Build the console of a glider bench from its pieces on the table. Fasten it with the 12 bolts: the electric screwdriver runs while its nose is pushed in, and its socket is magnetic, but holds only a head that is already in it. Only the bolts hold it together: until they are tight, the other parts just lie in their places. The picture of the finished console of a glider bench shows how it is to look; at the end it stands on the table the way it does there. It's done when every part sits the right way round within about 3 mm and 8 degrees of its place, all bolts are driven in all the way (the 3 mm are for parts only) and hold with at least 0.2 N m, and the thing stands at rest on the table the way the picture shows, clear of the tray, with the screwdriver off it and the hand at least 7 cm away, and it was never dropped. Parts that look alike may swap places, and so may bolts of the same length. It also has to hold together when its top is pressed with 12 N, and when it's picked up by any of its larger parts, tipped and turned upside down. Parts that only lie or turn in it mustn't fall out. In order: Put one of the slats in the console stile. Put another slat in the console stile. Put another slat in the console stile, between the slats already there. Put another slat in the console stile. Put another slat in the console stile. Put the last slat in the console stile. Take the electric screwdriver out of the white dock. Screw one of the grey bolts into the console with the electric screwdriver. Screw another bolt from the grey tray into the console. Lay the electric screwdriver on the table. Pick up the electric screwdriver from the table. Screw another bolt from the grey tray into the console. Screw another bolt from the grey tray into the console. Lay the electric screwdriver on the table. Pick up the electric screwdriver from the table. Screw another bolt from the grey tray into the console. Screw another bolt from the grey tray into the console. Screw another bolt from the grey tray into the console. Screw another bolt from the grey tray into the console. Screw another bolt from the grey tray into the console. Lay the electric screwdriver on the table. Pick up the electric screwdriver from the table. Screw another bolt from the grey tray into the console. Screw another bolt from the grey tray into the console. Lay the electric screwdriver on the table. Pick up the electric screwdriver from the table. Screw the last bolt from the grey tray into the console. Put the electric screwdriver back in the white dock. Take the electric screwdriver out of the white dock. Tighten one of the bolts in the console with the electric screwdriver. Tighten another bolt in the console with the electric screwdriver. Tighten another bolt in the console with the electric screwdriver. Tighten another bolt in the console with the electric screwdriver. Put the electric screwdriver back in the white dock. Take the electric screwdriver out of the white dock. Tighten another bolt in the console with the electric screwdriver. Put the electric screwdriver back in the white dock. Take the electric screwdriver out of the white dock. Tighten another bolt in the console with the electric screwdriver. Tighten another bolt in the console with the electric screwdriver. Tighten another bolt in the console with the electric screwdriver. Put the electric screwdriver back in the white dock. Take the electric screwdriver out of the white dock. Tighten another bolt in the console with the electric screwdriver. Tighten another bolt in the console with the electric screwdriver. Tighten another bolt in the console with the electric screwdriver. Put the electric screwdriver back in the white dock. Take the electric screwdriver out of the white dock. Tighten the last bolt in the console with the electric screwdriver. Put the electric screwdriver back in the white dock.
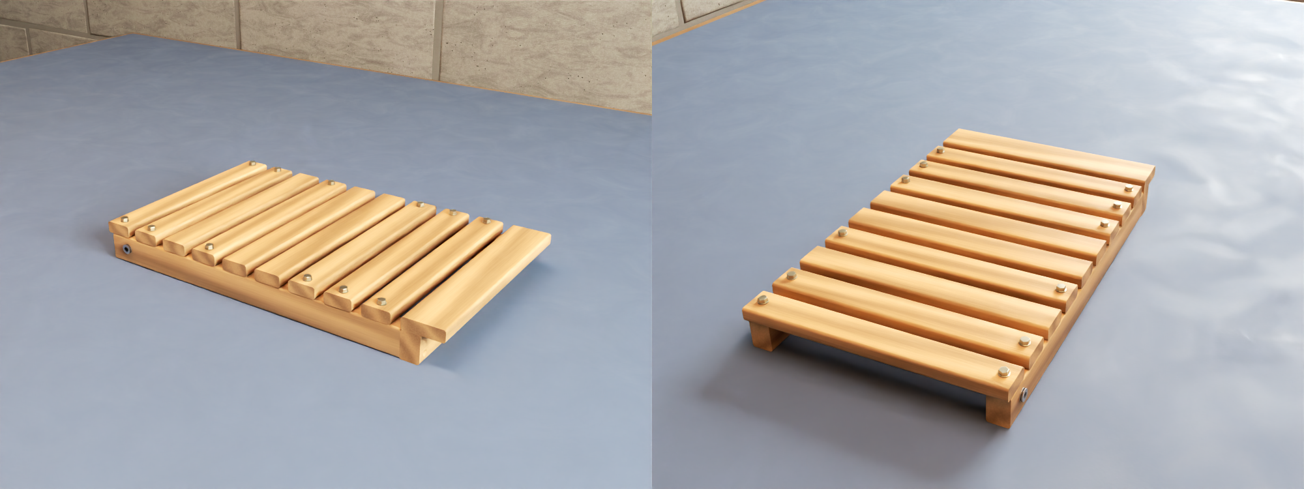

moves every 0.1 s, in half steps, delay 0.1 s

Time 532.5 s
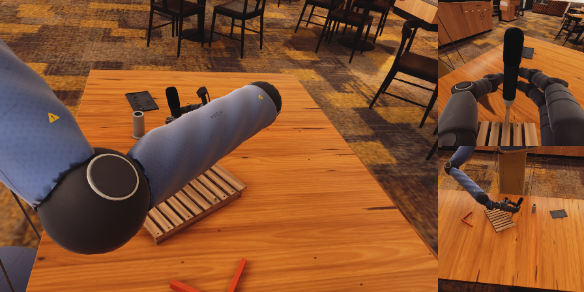C536 R486633469441545567575500567023t500476676i515522678m485521678e472572324

hold
hold
hold
R496496502
hold
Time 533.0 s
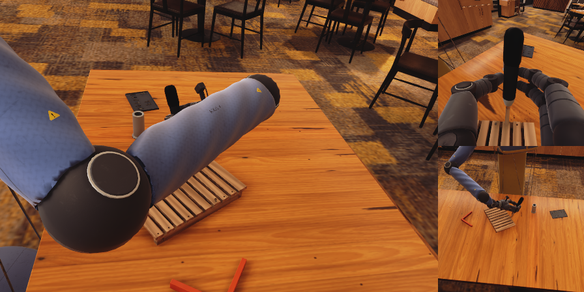C536 R486633469441547566575500566023t500476676i515522678m485521678e472571324

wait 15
Ri500483493
hold
hold
hold
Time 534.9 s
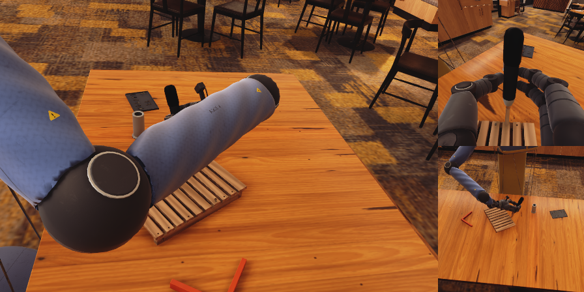C536 R485633469441547566575500566023t500476676i515521677m485521678e472571324

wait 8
R496484500
R496464502
R497446508504496490500
R494434522511488476500
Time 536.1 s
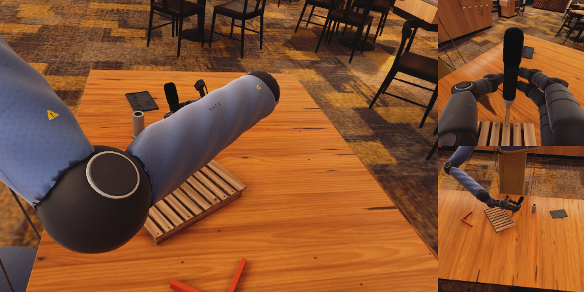C536 R485628470442547566575499567023t500476676i515521677m485521678e473569323

R492440536518482466500
R489464546523476458500
R486494549525472452500
R488518549525470450500
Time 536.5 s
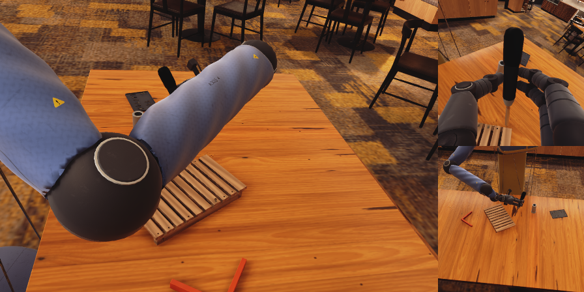C536 R484619478446553565559469575023t500476676i515521677m485521678e477567328

R490534548524468449500
R490542548523466447500
R490542548522466445500i500484494
R488538549522464445500e515500535
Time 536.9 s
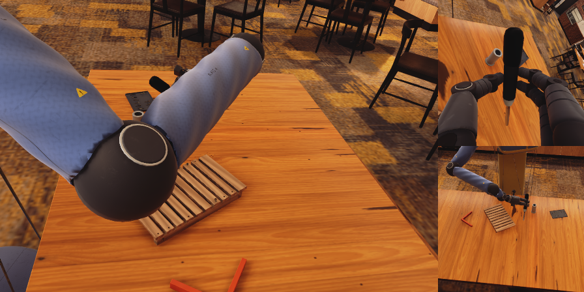C536 R482627487451561563526442577023t500476676i515521677m485521678e479568334

R488534549522462445500
R491530550520460446500
R491524551517458447500
R496518552515458448500
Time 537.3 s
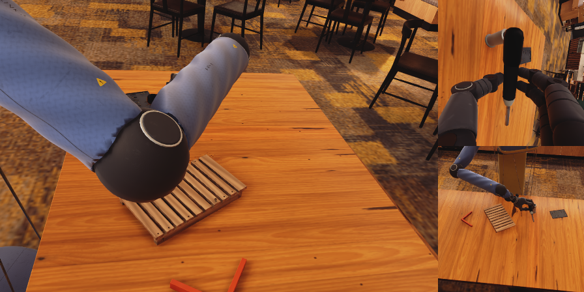C536 R481637499461570560471429564023t500476676i515521677m485521678e483569346

R495510550516460450500
R494500546514460451500
R493490544512458451500
R494482548511458454500
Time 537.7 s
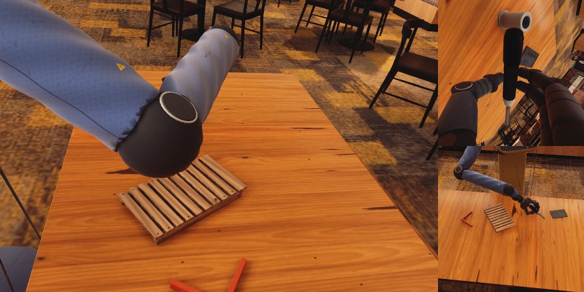C536 R480640509469576558433439543023t500476676i515521677m485521678e486567354

R495482550509458455500
R498484551507454451500
R498488551505450450500e525466563
R498492551505448450500
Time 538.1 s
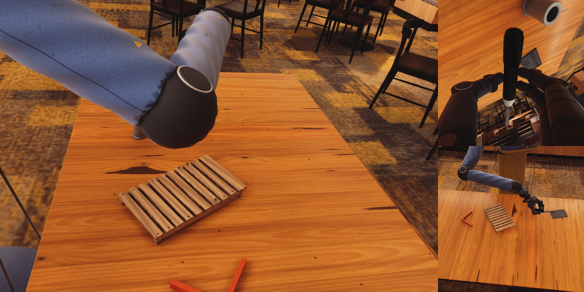C536 R480637520478581554406467511023t500476676i515521677m485521678e491563366

R497496554505446450500
R496498556502446449500
R496498558500444450500
R496502558497444451500
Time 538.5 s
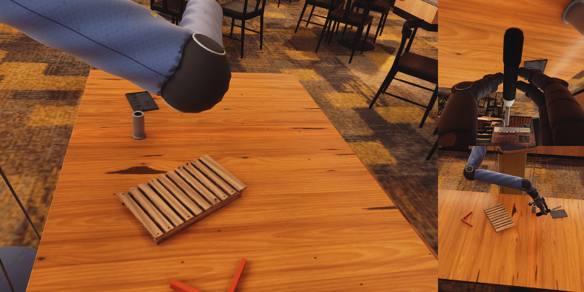C536 R481637532488586550405504471023t500476676i515521677m485521678e495556381

R496508558495444452500e510462585
R494512557496442454500
R492510558494442455500
R492502558491442454500
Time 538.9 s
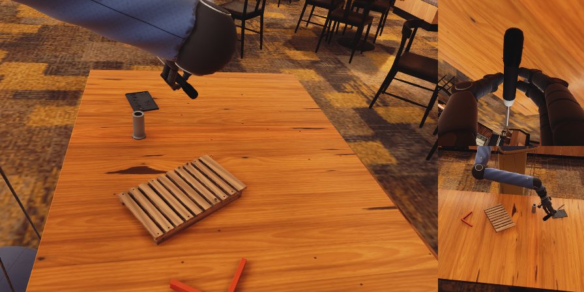C536 R481640545499589545433533433023t500476676i515521677m485521678e497548400

R493488560489442455500
R493478560486440458500
R490476559485440459500
R488482557482442458500
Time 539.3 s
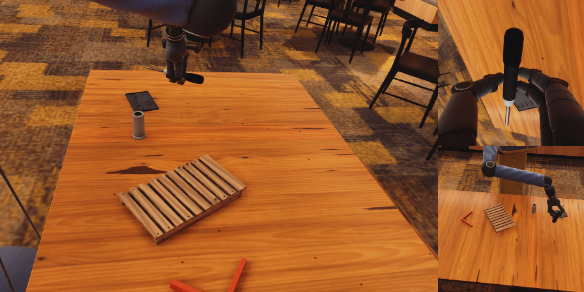C536 R480640558510591540483541410023t500476676i515522677m485521678e497538420

R484504555482444462500
R482536549483450466500e466476593
R484560539486460473500
R490570528490470481500
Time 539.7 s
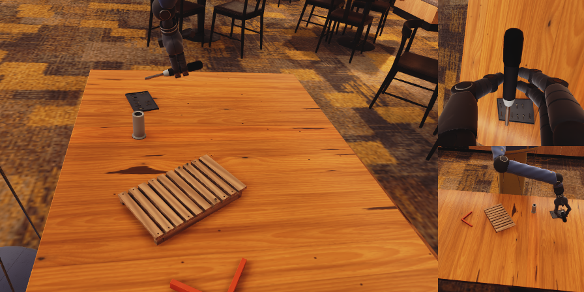C536 R477644571522592534537524410023t500476676i515521677m485521678e489528446

R491562515493482488500
R487544501498492494500
R488524497
R494508496
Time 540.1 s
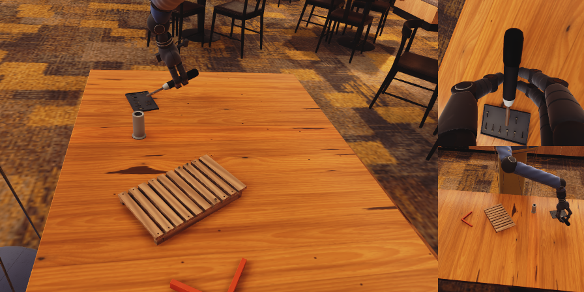C536 R476657573525591532550517415023t500476676i515522677m485521678e486533451

hold
R496496500
hold
hold
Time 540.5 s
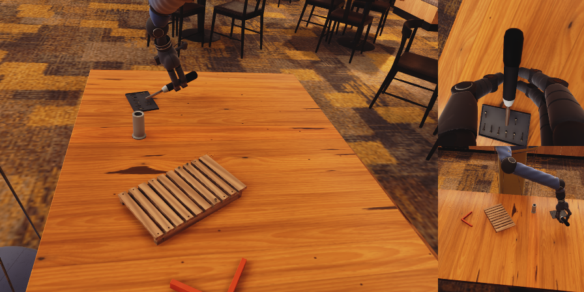C536 R475657573525591533549517415023t500476676i515521677m485521678e486533450

hold
hold
R498496501499500498500
hold
hold
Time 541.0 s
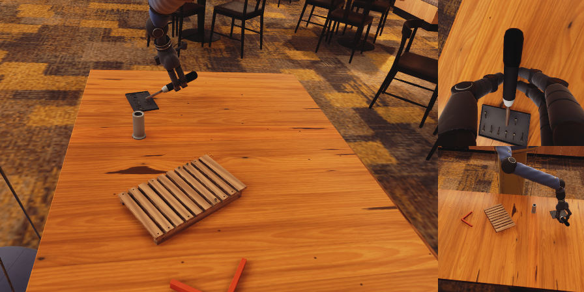C536 R475657573525591532549517415023t500476676i515521677m485521678e485533451

hold
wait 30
R496496500
R489496494
R478498490500502500500
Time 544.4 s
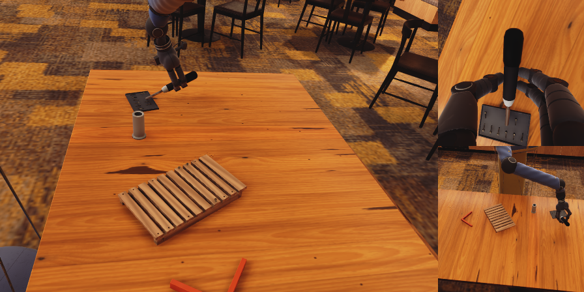C536 R475657573525591532549517415023t500476676i515521677m485521678e485533451

R476502489
R476504490
R484502494
hold
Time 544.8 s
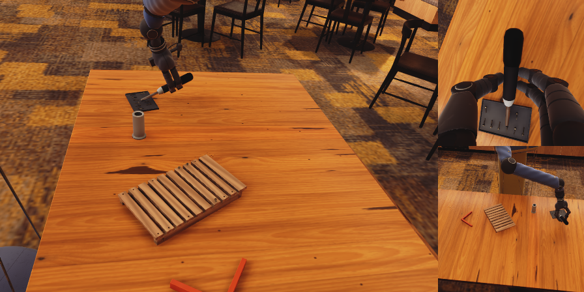C536 R471659571525591532549517414023t500476676i515521677m485521678e485534450

hold
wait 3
R495496498
R489498494
R483498492
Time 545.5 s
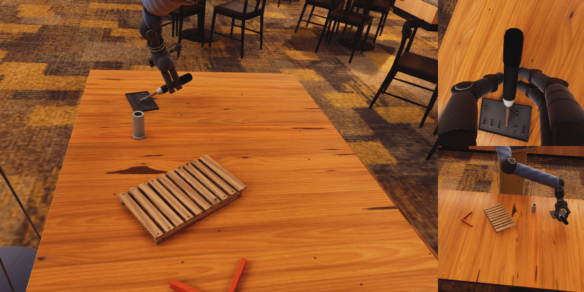C536 R470659570525591532549517414023t500476676i515521677m485521678e485535450

R482498493
R482498494
R488500497
R493502499
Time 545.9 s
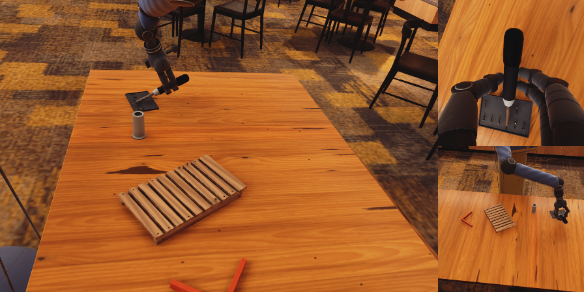C536 R467660569525591532549517414023t500476676i515521677m485521678e485535450

R495500498
hold
hold
hold
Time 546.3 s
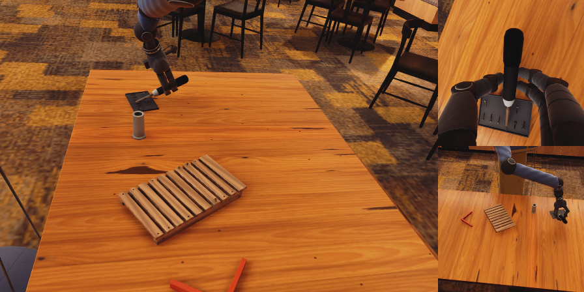C536 R467660569525591532549517414023t500476676i515522677m485521678e485536450

hold
hold
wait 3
R495496498
hold
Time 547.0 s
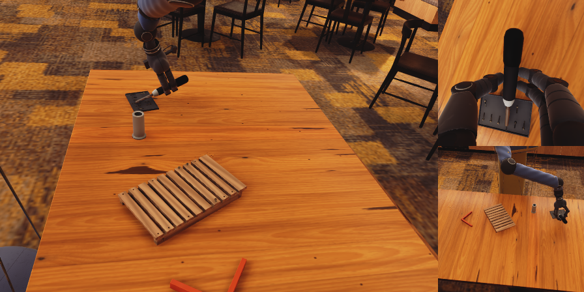C536 R466660569525591532549517414023t500476676i515522677m485521678e485536449

R496496500
R496496500
hold
hold
hold
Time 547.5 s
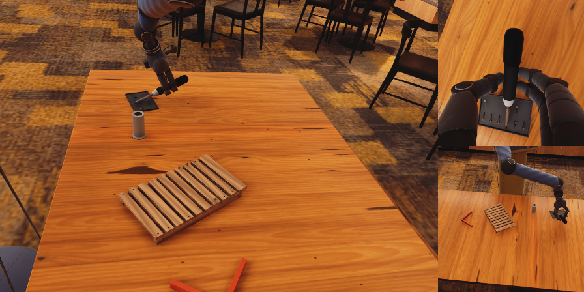C536 R466660568525591532548517414023t500476676i515522677m485521678e485536449

R498496501
R503494503
R512492508503498501500
R523490512506496504500
R526490511511494506500
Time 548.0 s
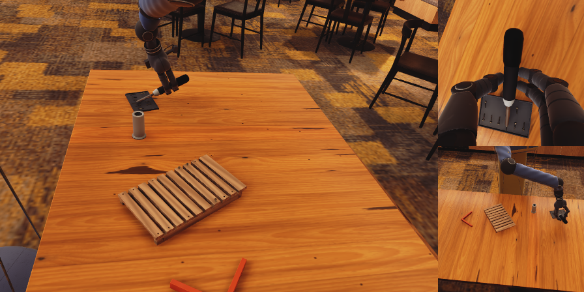C536 R469659570524591533549518415023t500476676i515522677m485521678e486535448

R520490507513494505500
R512490502510496504500
hold
R498494501503500501500
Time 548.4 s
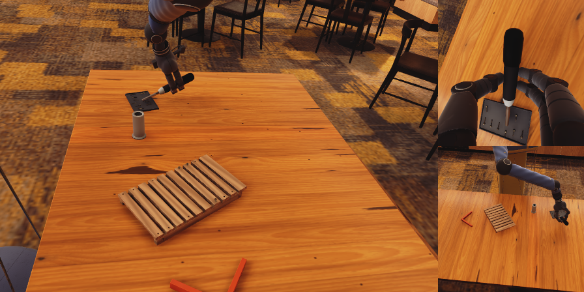C536 R473658571520589541551526418023t500476676i515522677m485521678e489535442

R496496502
hold
hold
hold
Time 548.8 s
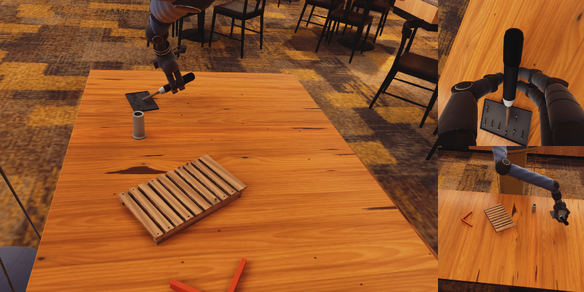C536 R473658571519589541551527418023t500476676i515522677m485521678e490536441

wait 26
R493496499
R483494492
R477494488
R478500490500502500500
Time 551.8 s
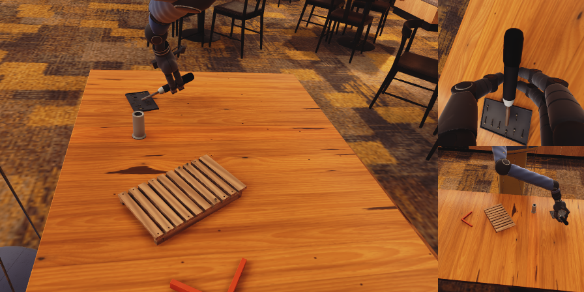C536 R471658570519589541551527418023t500476676i515522677m485521678e490536440

R482506493
hold
R496498500
hold
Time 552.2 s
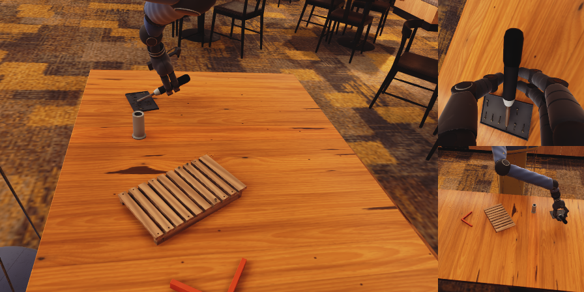C536 R468659569520589541550527418023t500476676i515522677m485521678e490537440

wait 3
R496496500
R492498497
R490500498
R493502499
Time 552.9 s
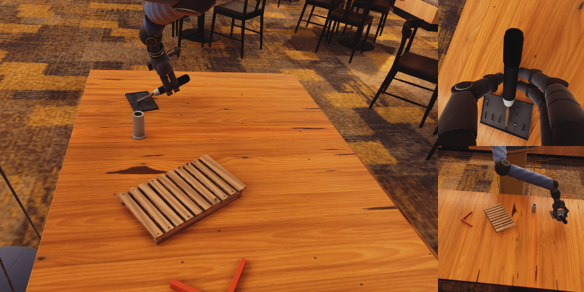C536 R468659568519589541550527418023t500476676i515522677m485521678e490537440

R493500499
hold
R496496500
hold
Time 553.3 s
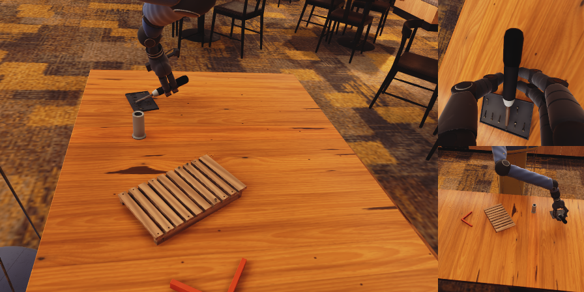C536 R467660568520589541550527418023t500476676i515522677m485521678e489538440

hold
hold
Rm500481493
hold
hold
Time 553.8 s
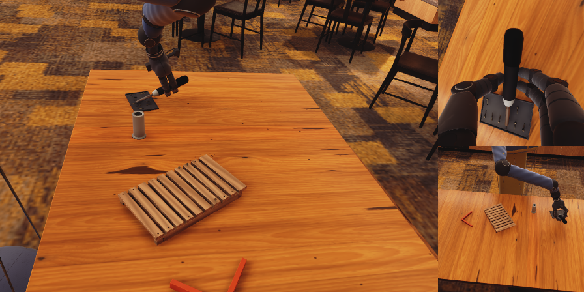C536 R467660568520589541550527418023t500476676i515522677m485521678e489538440

R496496500
hold
hold
hold
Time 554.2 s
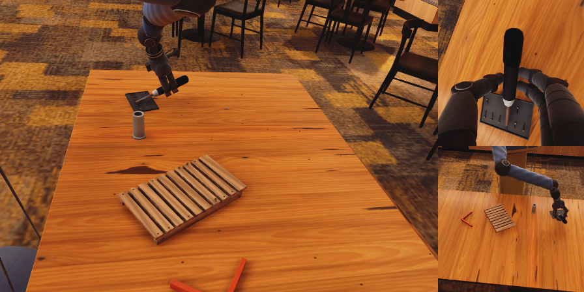C536 R467660568520589541550527418023t500476676i515522677m485521678e489538440

hold
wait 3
R498496501
R503494503
R514492507504498500500
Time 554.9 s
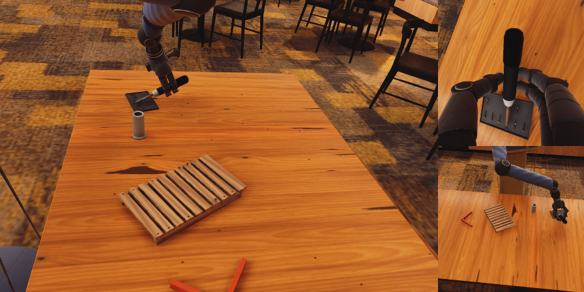C536 R467660568519589541550527418023t500476676i515522677m485521678e489538440

R526490511510496502500
R527490508511494506500
R519490505513494505500
R509490505510496504500
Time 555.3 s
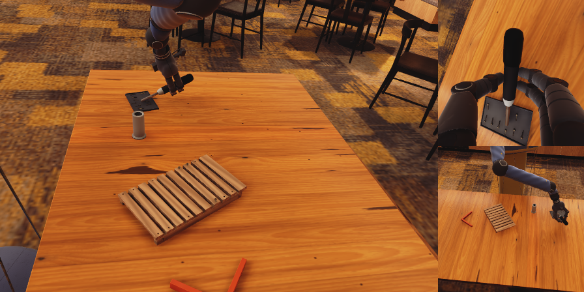C536 R472659571515586549552535422023t500476676i515522677m485521678e492538434

hold
R498496501
hold
hold
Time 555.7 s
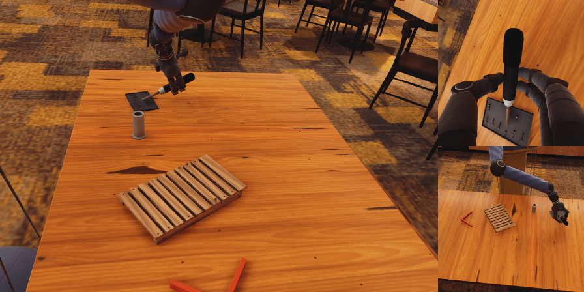C536 R473659571514585550552537423023t500476676i515522677m485521678e492538433

hold
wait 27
R493494499
R483492496t500521492
R477494492500498500500
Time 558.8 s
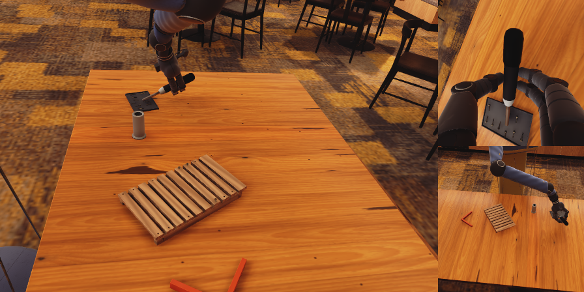C536 R472658571514585551552537423023t500476676i515522677m485521678e493538432

R477502492
R482506493
R488504497
hold
